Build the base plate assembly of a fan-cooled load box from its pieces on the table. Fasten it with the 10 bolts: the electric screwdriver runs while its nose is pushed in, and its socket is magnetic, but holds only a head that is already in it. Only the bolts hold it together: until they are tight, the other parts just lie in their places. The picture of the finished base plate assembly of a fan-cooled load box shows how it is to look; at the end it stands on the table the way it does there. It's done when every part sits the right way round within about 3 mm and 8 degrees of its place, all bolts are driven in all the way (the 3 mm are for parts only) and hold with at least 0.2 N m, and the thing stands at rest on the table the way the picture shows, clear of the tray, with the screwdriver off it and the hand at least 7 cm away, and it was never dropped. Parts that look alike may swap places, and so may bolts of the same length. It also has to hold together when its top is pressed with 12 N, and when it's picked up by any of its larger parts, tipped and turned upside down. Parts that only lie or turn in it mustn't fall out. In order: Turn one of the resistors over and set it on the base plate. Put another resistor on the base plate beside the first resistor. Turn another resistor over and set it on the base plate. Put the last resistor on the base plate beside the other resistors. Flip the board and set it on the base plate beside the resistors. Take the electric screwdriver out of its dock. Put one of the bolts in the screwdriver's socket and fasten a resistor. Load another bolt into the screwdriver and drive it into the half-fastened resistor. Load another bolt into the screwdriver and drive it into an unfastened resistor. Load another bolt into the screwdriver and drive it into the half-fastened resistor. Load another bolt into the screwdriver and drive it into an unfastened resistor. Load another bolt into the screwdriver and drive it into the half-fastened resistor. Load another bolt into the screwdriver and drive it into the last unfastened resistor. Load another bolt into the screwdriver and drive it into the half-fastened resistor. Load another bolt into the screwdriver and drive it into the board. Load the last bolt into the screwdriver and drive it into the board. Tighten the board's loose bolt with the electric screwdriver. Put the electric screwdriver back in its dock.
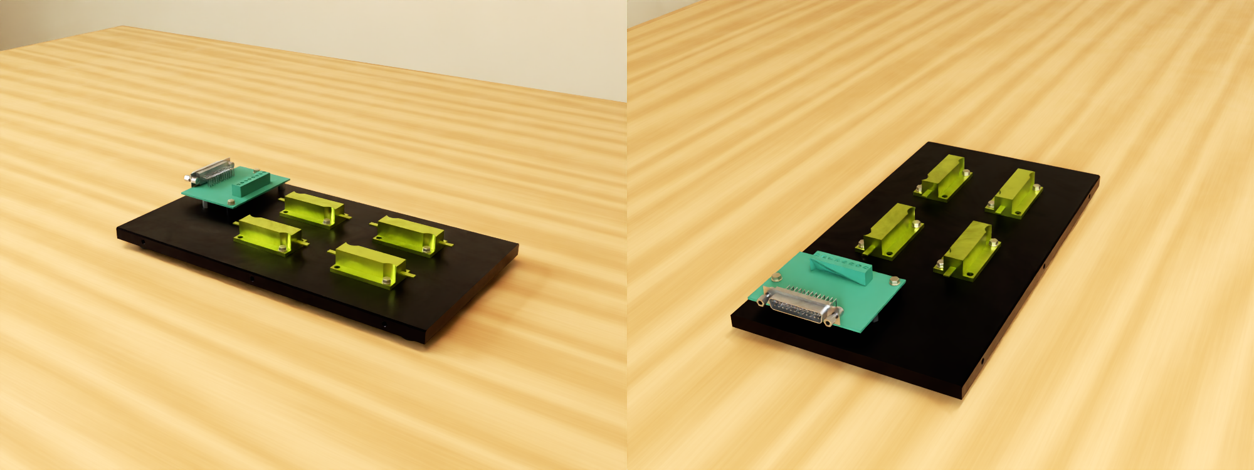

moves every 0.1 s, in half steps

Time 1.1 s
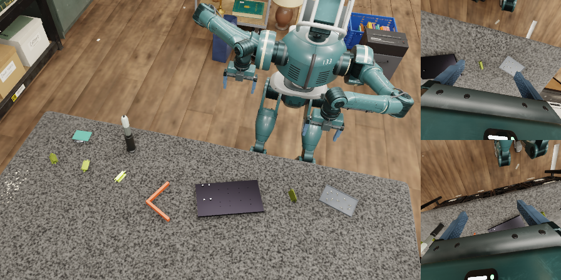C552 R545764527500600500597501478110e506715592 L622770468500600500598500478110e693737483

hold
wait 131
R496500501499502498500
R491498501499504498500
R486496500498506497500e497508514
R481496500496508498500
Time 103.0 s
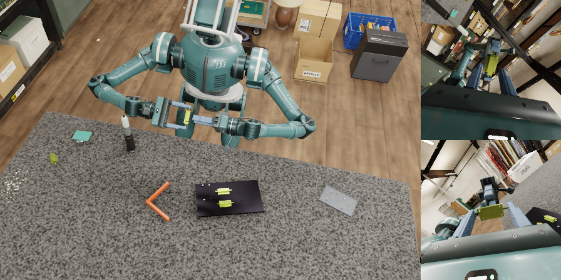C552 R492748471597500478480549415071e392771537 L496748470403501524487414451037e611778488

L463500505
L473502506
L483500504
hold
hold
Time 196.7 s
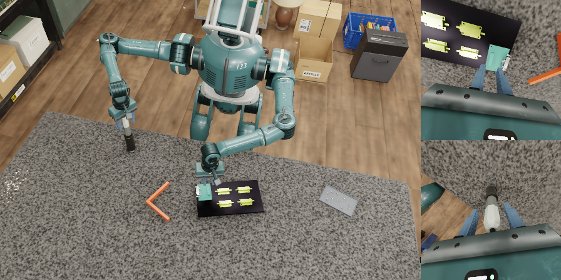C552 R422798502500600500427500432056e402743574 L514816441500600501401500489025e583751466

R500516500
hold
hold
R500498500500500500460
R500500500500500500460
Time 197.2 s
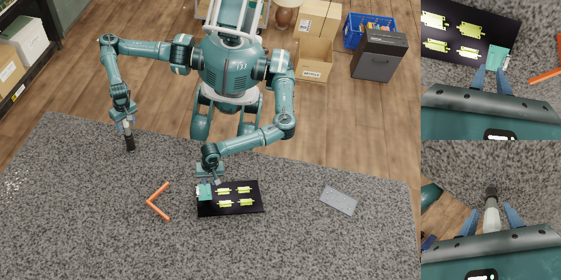C552 R422800502500600500427500432055e402745574 L514816441500600501401500489025e583751466

R500500500500500500460
R500500500500500500460
R500500500500500500463
hold
hold
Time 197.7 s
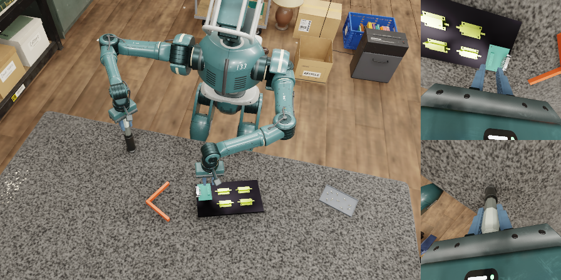C552 R422800502500600500427499432027e402745574 L514816441500600501401500489025e583751466

hold
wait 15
R501498502 L503498501500500500484
R501488502 L516496502500504500500
R501472502 L534492504500508500500
R501444502 L561488505500516500500
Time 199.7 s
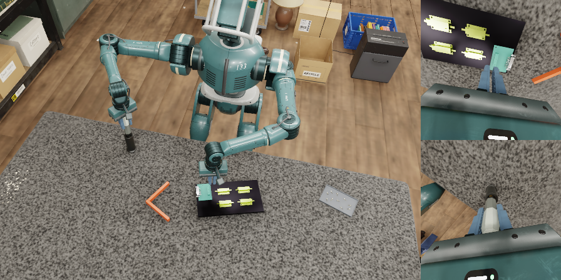C552 R422796503500600500427500432027e402745574 L519815441500600501400500493007e587751466

R500420500 L582488508500522500500
R502408499 L591490512500526500500
R502410496 L595492514500528500500
R507418493 L600492513500528500500
R518428488 L603490514502528499500
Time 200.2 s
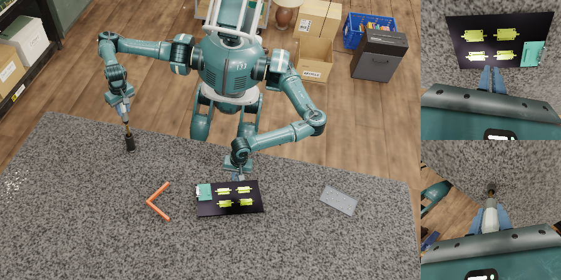C552 R422775502500600500427500432027e402739571 L541812444500600500401500516007e612749469

R539446472 L603490514502528499500
R560466456e513446446 L603490514500528500500
R576484448 L600490513500526500500
R582490446 L596488516502526499500
R584492445 L590488517502526499500e571492554
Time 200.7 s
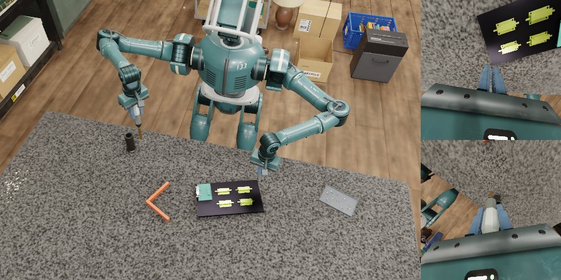C552 R439767491500600500427500432027e406726556 L568809448500600500408500540007e636748480

R582488443e535454426 L583490517502524499500
R582490443 L562494514500518500500e546498541
R583490441 L538498511500512500500
R582496443 L519504507
R582490443499500498500
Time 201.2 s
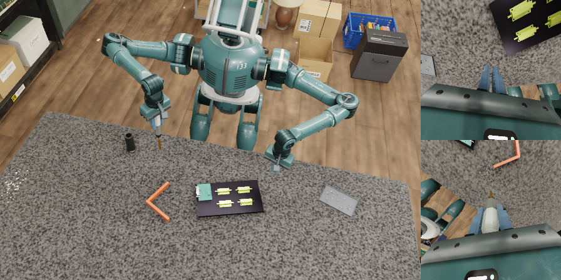C552 R463764474500600501427500432027e417716535 L583808451500600500415500553007e647747490

R580488447
R575490451e560480442
R557494463
R535494477
R515496490
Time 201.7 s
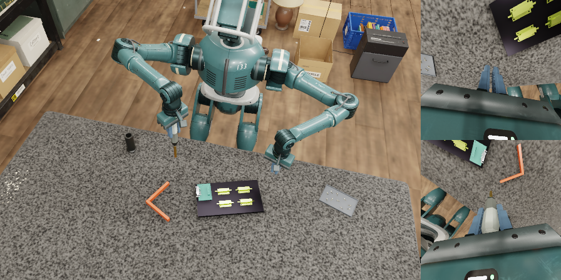C552 R478763464500600500427500432027e431712522 L583808451500600500415500553007e647747490

R505498497
hold
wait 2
B500501500
B500504500
B500508500
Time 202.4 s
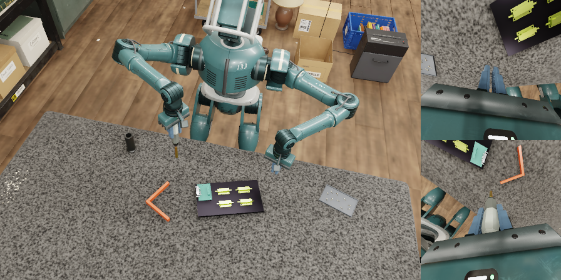C552 R480763463500600500427500432027e432712521 L583808451500600500415500553007e647747489

B500513500
B500517499
B500521499
B500524500
B500527500
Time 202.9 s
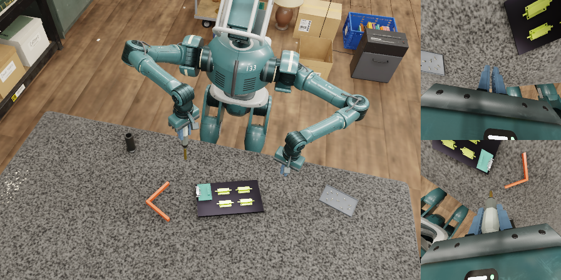C552 R490763461500600500427500432027e441712519 L594808448500600500415500553007e656747487

B500529499
B500532499
B500534499
B500536499
B500538499
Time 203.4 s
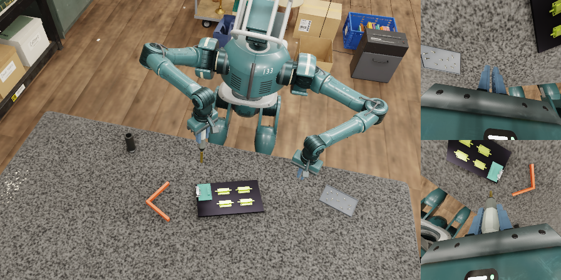C552 R507763457500600500426500432027e458712515 L611808444500600500416500554007e673747483

B500539499
B500539499
B500538499
L500500500 B500537500
B500536500
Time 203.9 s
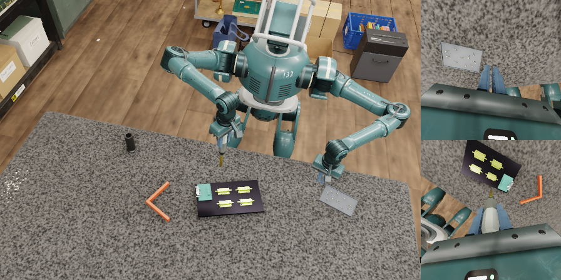C552 R527763453500600500426500432027e478712511 L631808439500600500416500554007e693747478

B500535499
B500534499
B500531499
B500528499
B500525499
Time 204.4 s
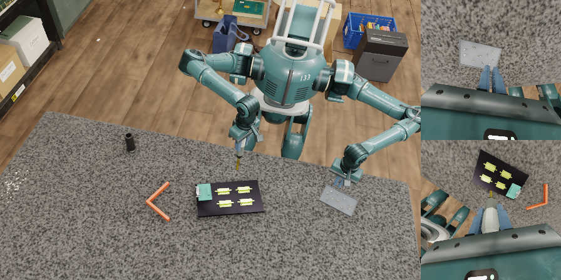C552 R543763449500600500426500433027e495712507 L647808435500600500416500554007e710747473

B500522500
B500518500
B500514500
B500510500
B500506500
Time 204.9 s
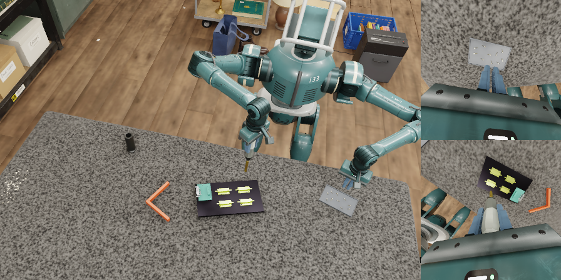C552 R551763447500600500426500433027e504712505 L654808433500600500416500554007e719747471

hold
hold
hold
hold
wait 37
L500500500500502500500
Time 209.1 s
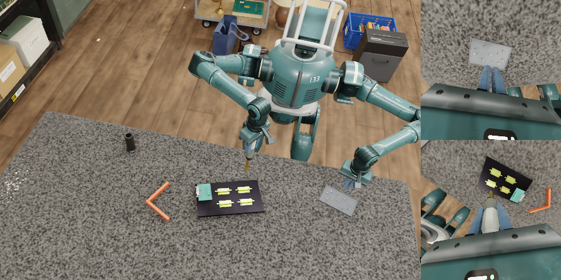C552 R551763447500600500426500433027e504712505 L655808433500600500416500554007e719747471

L502506499500514500500
L504516499500532500500
L504528499500558500500
L507538500500580500500
L509544499500594500500
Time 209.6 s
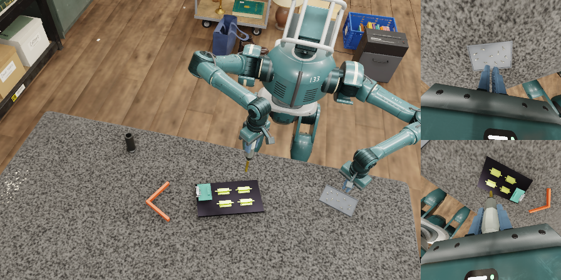C552 R551763447500600500426500433027e504712505 L656814433500600500444500583007e720749471

L512546500500598500500
L512548500500598500500e501508502
L510550501500594500500
L507552500500572500500
L506554501500548500500
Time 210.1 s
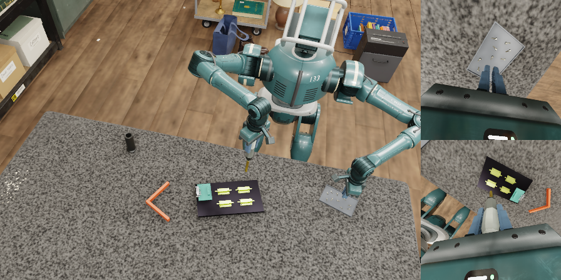C552 R551763447500600500426500433027e504711505 L658827433501600500524499597007e720753471

L503544501500526500500
L500530500
L500516500
hold
L500500500
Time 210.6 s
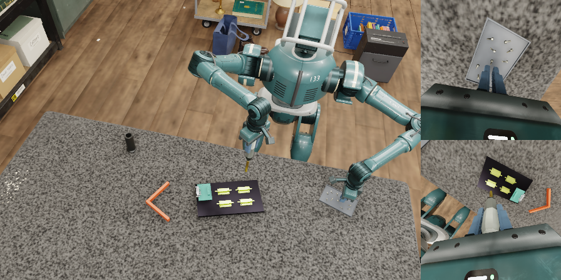C552 R551763447500600500426500433027e504711505 L658834433501600500534499594007e719755471

hold
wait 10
L500502500
L499506498501504502500
L498510497501506502500
L499512498
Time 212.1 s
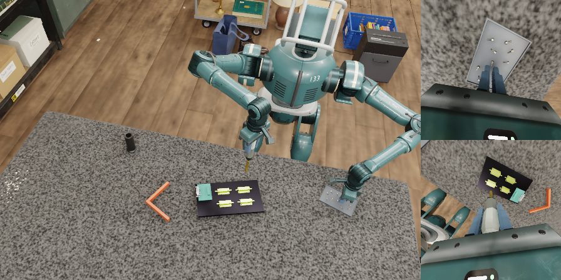C552 R551763447500600500426500433027e504711505 L658836432500600501537499593007e718756470

L499512498498502501500
L500510500
L501510502
L499510503
L498508501
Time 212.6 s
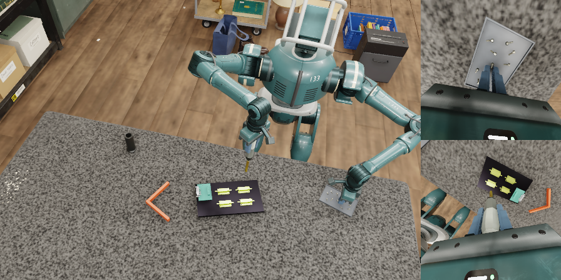C552 R551763447500600500426500433027e504711505 L658839432500600500537500593007e718757470

L500504500
L500504500
hold
L500504500
L500500500
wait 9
L500500500500500500497
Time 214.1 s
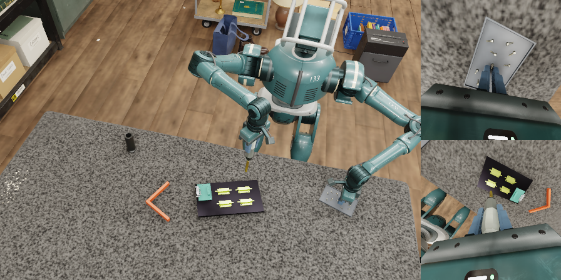C552 R551763447500600500426500433027e504711505 L658839432500600500537500593007e718757470

hold
hold
hold
L500494500
L499482498500500500497
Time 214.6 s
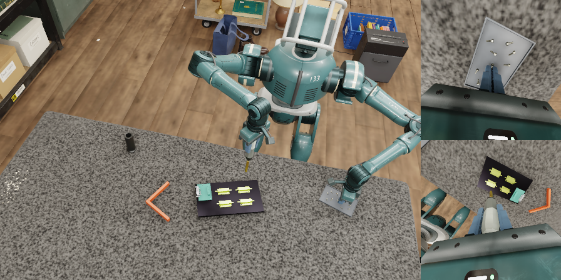C552 R551763447500600500426500433027e504711505 L658839432500600500537500593002e718757470

L490466499502500503500
L472456504506500513500
L443456509510498529504
L412466512516498547500
L391474516521498558500
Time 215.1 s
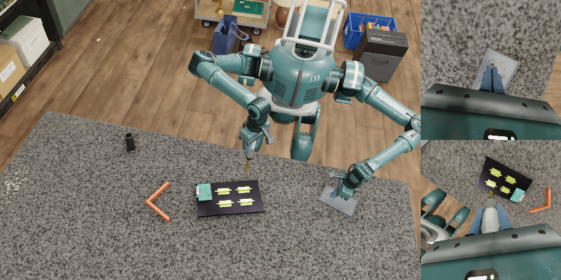C552 R551763447500600500426500433027e504711505 L643828434474596510536500593002e718756470

L380472517522498562500
L378468518523496564500
L381466519525496563500e478538488
L385470518525498563500
L384474516523498564500
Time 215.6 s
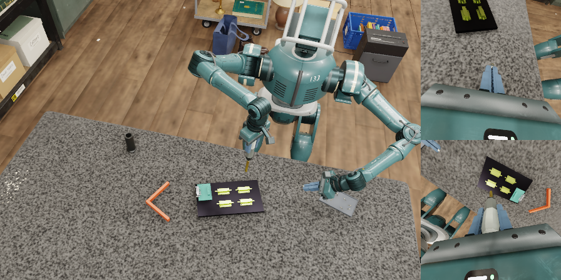C552 R551762447500600500426500433027e504711505 L615821439431567525534500594002e713766467

L386476515523498564500
L390474515522498560500
L399476518519498547500
L411484520513498530500e447550492
L427492519505498516500
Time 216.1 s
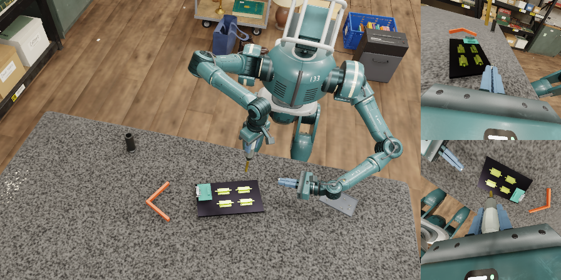C552 R551763447500600500426500433027e504711505 L587814443409524533533498594002e699785466

L448496515
L471498510501500502500
hold
hold
L500500500
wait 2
